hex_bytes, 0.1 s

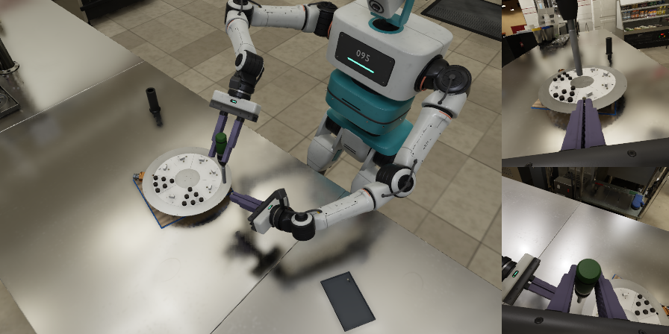R -77 733 673, -31 71 -63, -89 0 45, 30. L -35 916 663, -72 34 61, 64 -1 77, 2. Base. Camera 1025, 1 76 65, 100 -1 0

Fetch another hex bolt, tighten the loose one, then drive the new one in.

7EB79182A800800800FF4800800800800800800FFA800800800
